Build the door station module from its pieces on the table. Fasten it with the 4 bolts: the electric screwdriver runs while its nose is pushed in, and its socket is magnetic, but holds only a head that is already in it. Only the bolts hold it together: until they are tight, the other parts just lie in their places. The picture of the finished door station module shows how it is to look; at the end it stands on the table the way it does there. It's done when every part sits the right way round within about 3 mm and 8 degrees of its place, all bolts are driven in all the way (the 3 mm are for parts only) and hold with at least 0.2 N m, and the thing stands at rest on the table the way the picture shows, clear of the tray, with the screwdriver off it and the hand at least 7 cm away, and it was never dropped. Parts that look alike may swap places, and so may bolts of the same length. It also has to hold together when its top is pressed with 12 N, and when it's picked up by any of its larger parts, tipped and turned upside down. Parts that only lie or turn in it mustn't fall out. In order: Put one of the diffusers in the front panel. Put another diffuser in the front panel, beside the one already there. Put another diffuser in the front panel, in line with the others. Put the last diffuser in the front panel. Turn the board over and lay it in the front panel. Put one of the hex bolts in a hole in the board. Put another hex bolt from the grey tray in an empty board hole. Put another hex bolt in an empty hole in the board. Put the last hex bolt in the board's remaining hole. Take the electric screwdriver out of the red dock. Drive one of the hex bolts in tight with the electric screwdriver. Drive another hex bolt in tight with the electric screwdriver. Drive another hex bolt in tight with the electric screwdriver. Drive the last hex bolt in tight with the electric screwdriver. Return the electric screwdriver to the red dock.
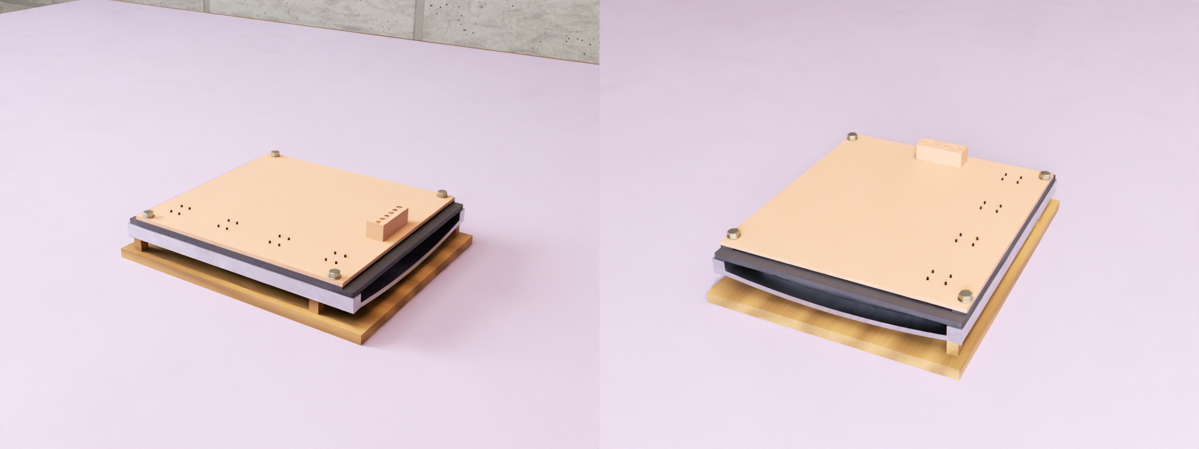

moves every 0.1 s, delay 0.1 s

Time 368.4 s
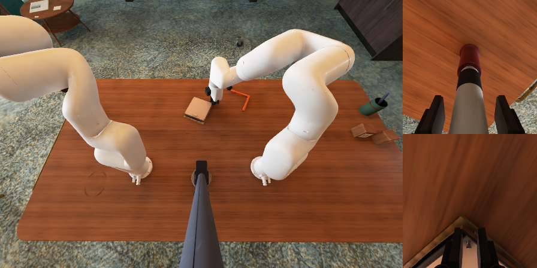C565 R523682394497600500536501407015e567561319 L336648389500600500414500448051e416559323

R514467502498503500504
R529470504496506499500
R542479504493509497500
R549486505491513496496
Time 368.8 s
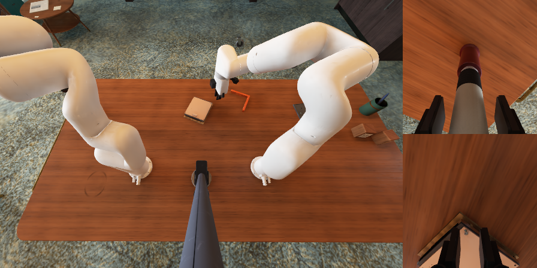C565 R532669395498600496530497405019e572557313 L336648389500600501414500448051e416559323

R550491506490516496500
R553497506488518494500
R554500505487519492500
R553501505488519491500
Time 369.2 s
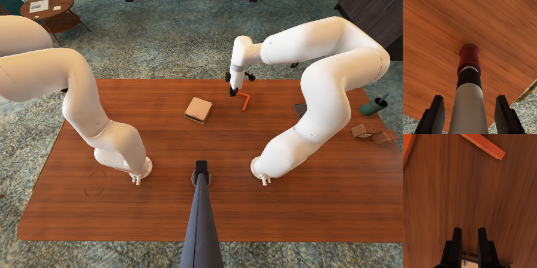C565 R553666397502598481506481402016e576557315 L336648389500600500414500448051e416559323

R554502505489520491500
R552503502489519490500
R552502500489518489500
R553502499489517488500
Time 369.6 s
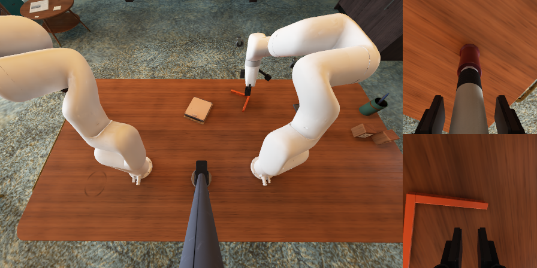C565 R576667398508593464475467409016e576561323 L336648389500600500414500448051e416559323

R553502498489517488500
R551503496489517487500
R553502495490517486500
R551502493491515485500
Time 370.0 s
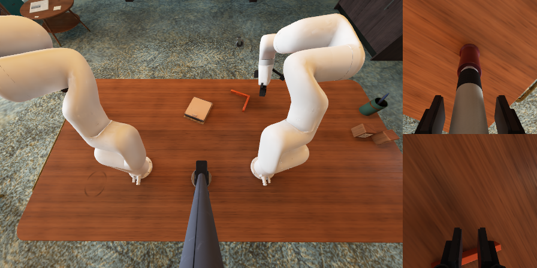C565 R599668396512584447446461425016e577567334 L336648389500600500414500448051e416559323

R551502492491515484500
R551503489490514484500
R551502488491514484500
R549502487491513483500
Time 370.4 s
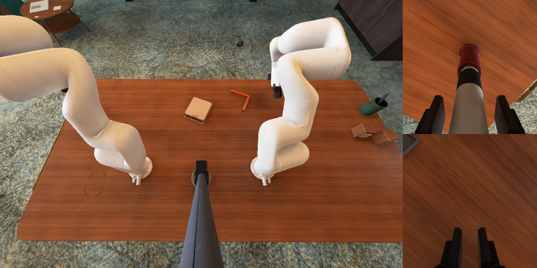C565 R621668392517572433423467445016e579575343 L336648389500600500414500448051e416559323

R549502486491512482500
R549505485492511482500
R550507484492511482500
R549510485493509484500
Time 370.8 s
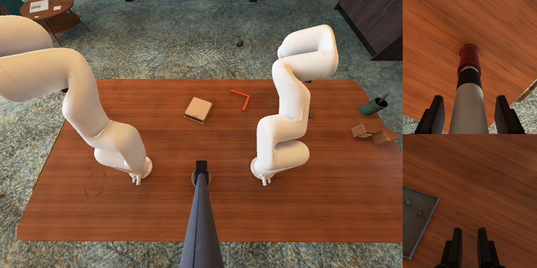C565 R642670385520558421408483464016e582585352 L336648389500600500414500448051e416559323

R547515486494506486500
R539523488497504490500
R530531491498502494500
R516531494
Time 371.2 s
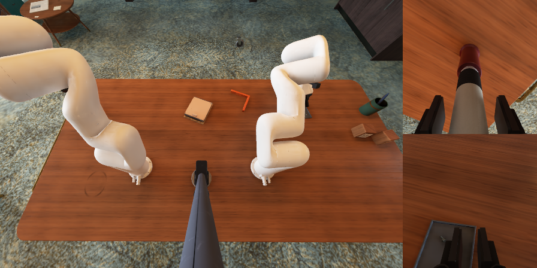C565 R661678380522548415403498474016e588597359 L336648389500600500414500448051e416559323

R504524500500500499500
R500513502
hold
R500499501501499500500
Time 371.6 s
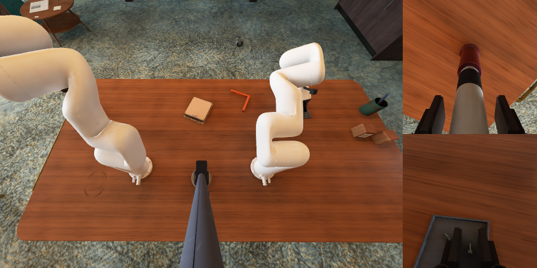C565 R663686378522547414403499475016e591604362 L336648389500600500414500448051e416559323

hold
hold
R500500500
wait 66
R500500500500500500496
R500502500
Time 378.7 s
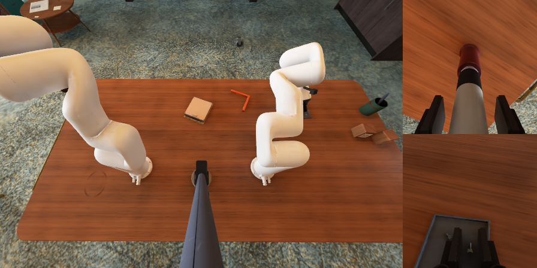C565 R663686379523547415403500474016e591604362 L336648389500600500414500448051e416559323

R500505500
R500505499
R500504500
R500503500500501500500
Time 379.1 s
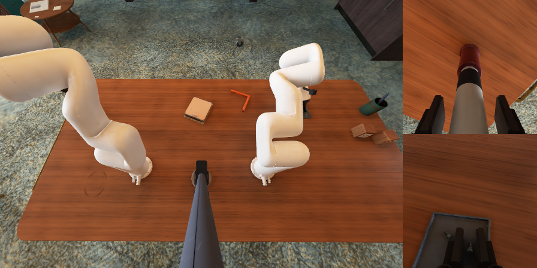C565 R663688379523547415403499474012e591604362 L336648389500600500414500448051e416559323

R500504500
R500503500
R499503501
R500500500
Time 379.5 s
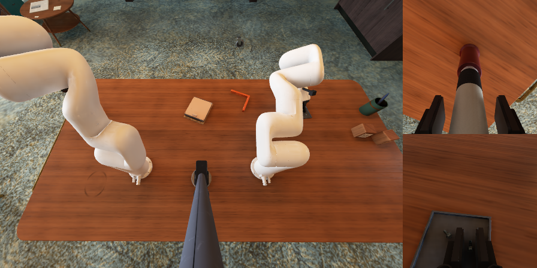C565 R663689379522547414403500475012e592606362 L336648389500600500414500448051e416559323

hold
hold
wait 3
R499500501500500500494
R499500501500500500494
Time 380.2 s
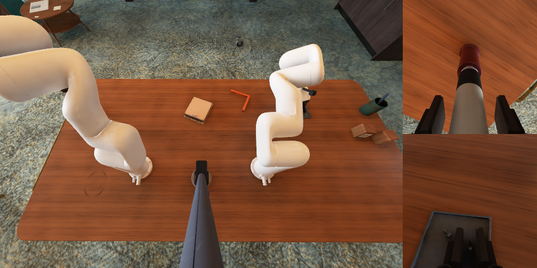C565 R663689379522547415403499475012e592605362 L336648389500600500414500448051e416559323

R499500501500500500488
R500500500
hold
hold
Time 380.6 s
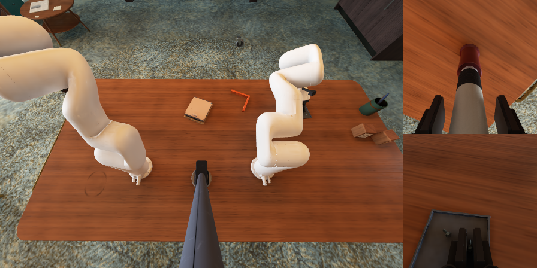C565 R663689379522547415403500475006e592605362 L336648389500600500414500448051e416559323

hold
hold
hold
hold
hold
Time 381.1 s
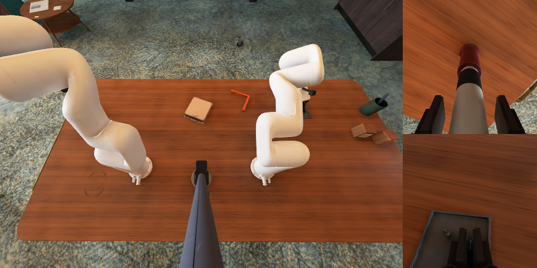C565 R663689379522547414403500475005e592605362 L336648389500600500414500448051e416559323

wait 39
R500499500
R500493500
R499484501
R494472502501499501500
R486465502500498503500
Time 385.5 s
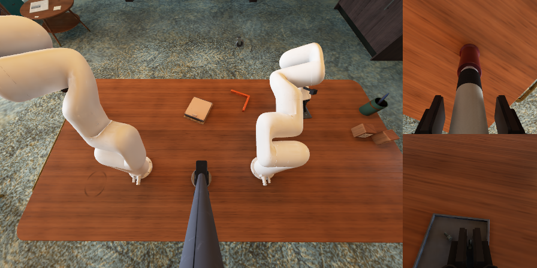C565 R663686379522547415403500475005e591604361 L336648389500600500414500448051e416559323

R472466505501496507500
R459474505501495511500
R450481508502491516500
R448486508502489520500
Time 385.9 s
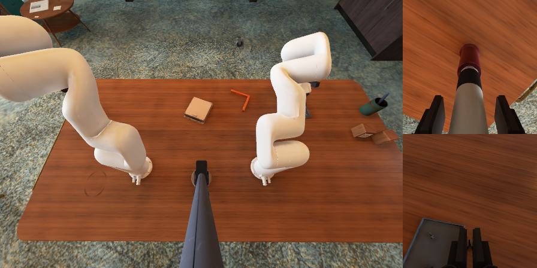C565 R652672381522551417405491469005e585591356 L336648389500600501414500448051e416559323

R447491508503486523500
R446494509504484525500
R447496509504483524500
R446498508504482524500
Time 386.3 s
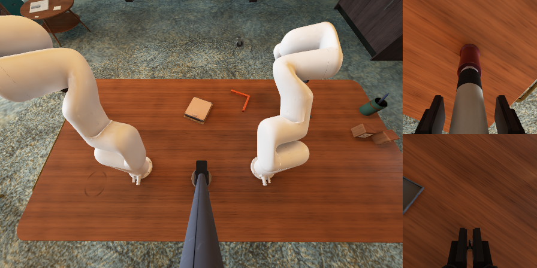C565 R629668385520562424422464450005e579579347 L336648389500600501414500448051e416559323

R446499509505480524500
R447499508506480523500
R447500508506479522500
R446500510506478521500
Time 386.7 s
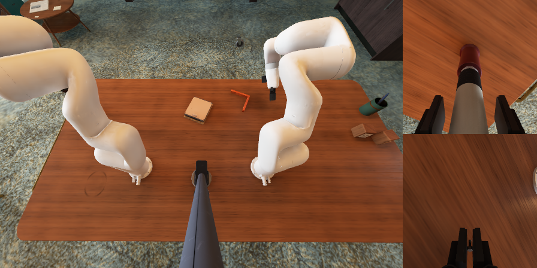C565 R606667388517574434456446428005e577570338 L336648389500600501414500448051e416559323

R445500509506477520500
R447498510506477520500
R446499509507475519500
R447500509507475517500
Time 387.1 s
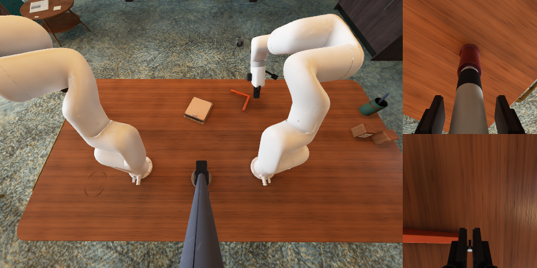C565 R583667393514584447500446416005e575566331 L336648389500600500414500448051e416559323

R446500509507475516500
R447500508507475515500
R446499508508474515500
R447499508508473513500
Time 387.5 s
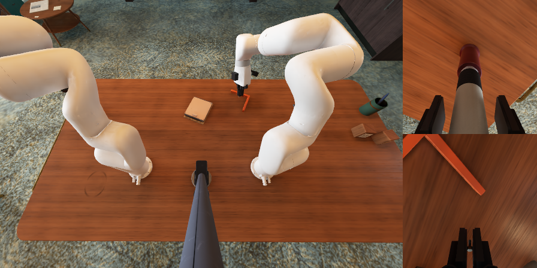C565 R559667397510591461544461419005e573563327 L336648389500600500414500448051e416559323

R447499508509473512500
R445499509509472512500
R447500509509472510500
R448501510509472509500
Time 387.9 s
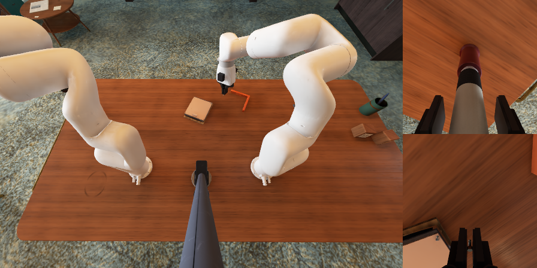C565 R536667401506597476579481442005e570563325 L336648389500600500414500448051e416559323

R446503510509473507500
R447505510509476506500
R446508508508480505500
R449511508506484503500
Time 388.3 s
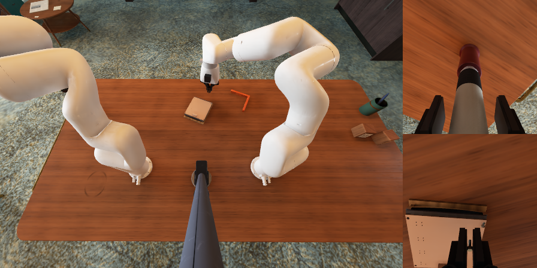C565 R513668405502599490597496476005e565566328 L336648389500600500414500448051e416559323

R456518508504490502500
R465526506503494501500
R481526503
R492521501
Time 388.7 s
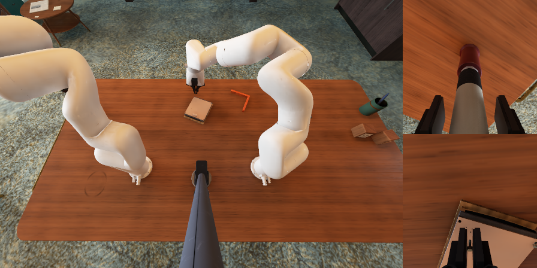C565 R494675408500600496600500493005e557574334 L336648389500600500414500448051e416559323

R500512502
L500500500
hold
R500499500
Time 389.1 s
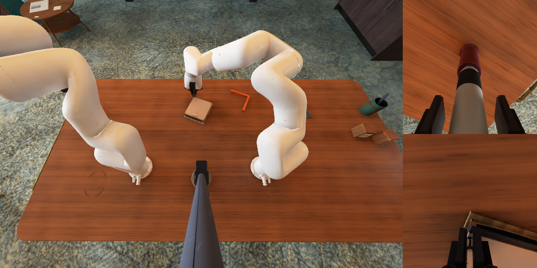C565 R492681409500600497600500494005e555576336 L335648389500600501414500448051e416559323

hold
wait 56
R500501500
R500502499
R500503499
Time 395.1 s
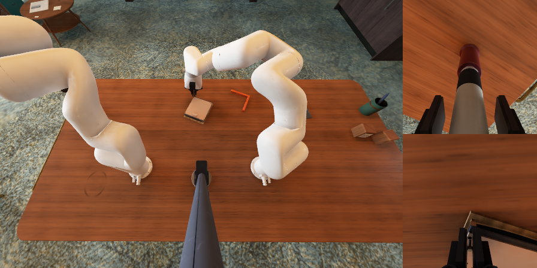C565 R492681409500600497600500493005e555576336 L336648389500600500414500448051e416559323

R500503499
R500503499
R500503499
R500504499
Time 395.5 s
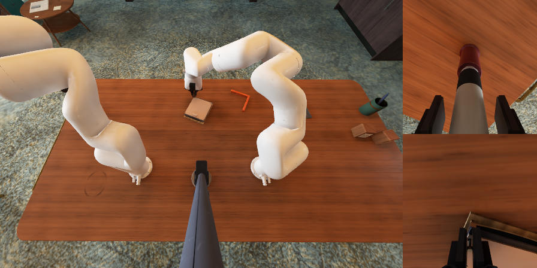C565 R492682408500600497600500493005e555576336 L336648389500600500414500448051e416559323

R500504499
R500504499
R500504498
hold
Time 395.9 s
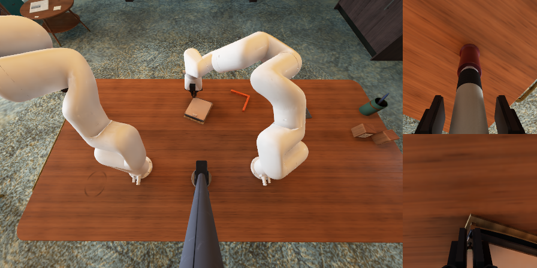C565 R492683408500600498600500493005e554577336 L336648389500600500414500448051e416559323

R500503498
hold
R500504498
hold
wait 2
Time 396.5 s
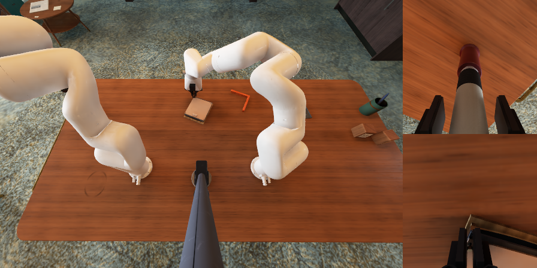C565 R492684408500600498600500493005e554577336 L336648389500600501414500448051e416559323

hold
hold
hold
hold
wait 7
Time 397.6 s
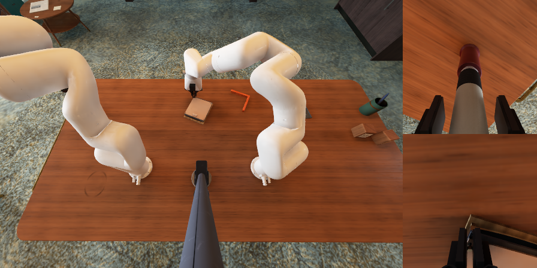C565 R492684408500600498600500493005e554577336 L336648389500600501414500448051e416559323

hold
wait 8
R500503498
hold
hold
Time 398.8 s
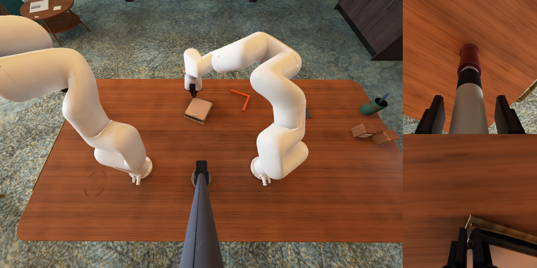C565 R492684408500600498600500493005e554577336 L336648389500600500414500448051e416559323

hold
hold
hold
hold
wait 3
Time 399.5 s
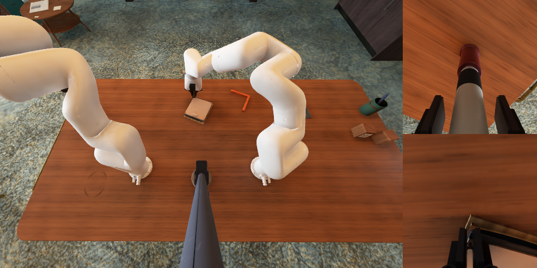C565 R492684408500600498600500493005e554577336 L336648389500600501414500448051e416559323

hold
hold
hold
hold
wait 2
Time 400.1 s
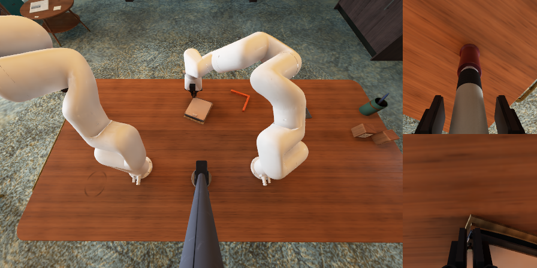C565 R492684408500600498600500493005e554577336 L336648389500600501414500448051e416559323

hold
hold
hold
hold
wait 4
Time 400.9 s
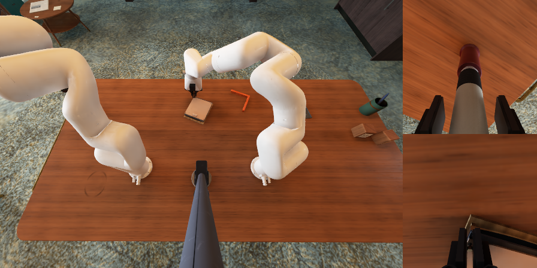C565 R492684408500600498600500493005e554577336 L336648389500600500414500448051e416559323

hold
hold
hold
hold
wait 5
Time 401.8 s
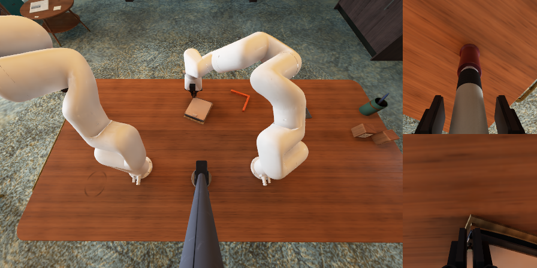C565 R492684408500600498600500493005e554577336 L336648389500600501414500448051e416559323

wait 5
R500502498
hold
R500501498
hold
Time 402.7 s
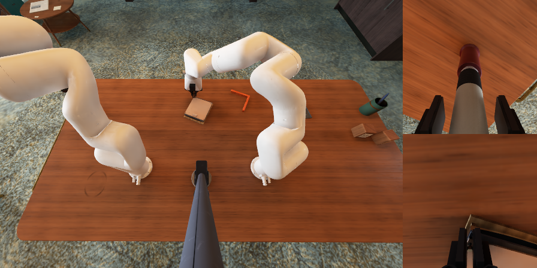C565 R492684408500600498600500493005e554577336 L336648389500600500414500448051e416559323

hold
hold
hold
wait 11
R500501499
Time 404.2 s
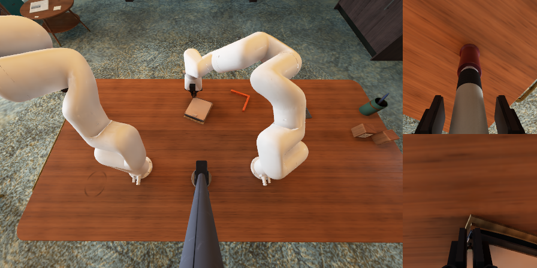C565 R492684408500600498600500493005e554577336 L336648389500600500414500448051e416559323

hold
hold
hold
hold
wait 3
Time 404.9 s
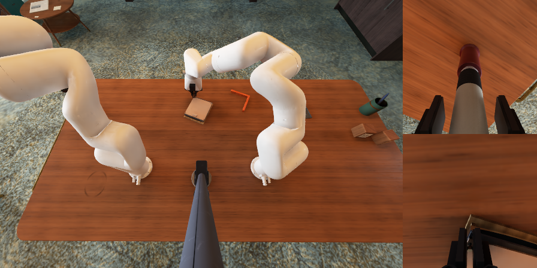C565 R492684408500600497600500493005e554577336 L336648389500600500414500448051e416559323

hold
hold
hold
hold
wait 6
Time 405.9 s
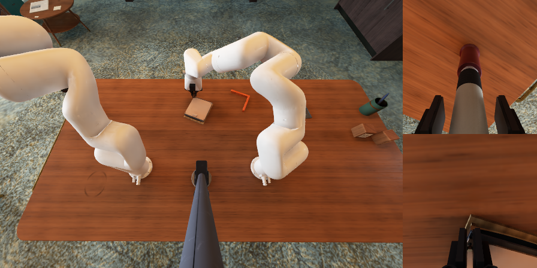C565 R492684408500600497600500493005e554577336 L336648389500600500414500448051e416559323

hold
hold
hold
hold
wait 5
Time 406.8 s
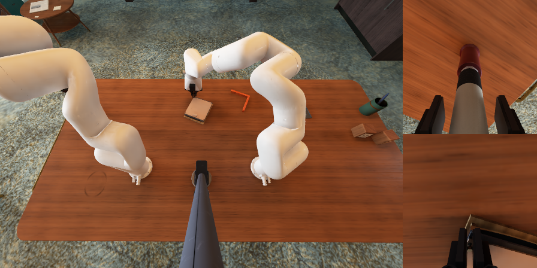C565 R492684408500600497600500493005e554577336 L336648389500600500414500448051e416559323

hold
hold
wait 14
R500501499500500500514
R500501499500500500509
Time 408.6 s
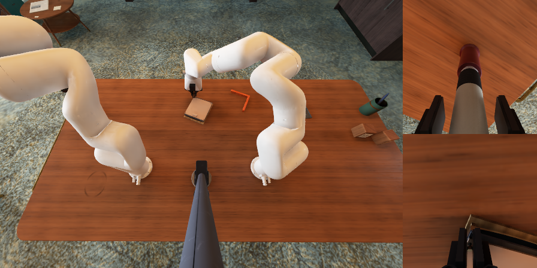C565 R492684408500600497600500493005e554577336 L336648389500600500414500448051e416559323

hold
hold
R500498501500500500500
R500493502
